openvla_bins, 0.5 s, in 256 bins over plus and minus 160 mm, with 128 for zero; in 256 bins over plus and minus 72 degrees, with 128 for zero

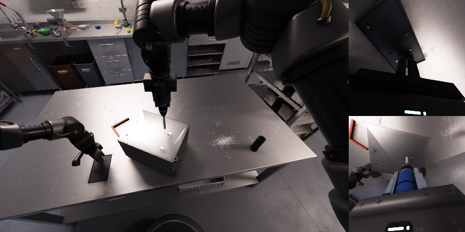R -47 -51 528, 0 68 73, 100 -1 0, 37. L -420 249 754, 0 69 73, -85 -38 37, 7. Base. Camera 1496, 0 -68 -73

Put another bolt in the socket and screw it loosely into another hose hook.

128 128 128 128 128 128 1 128 128 128 128 128 128 4 128 128 128
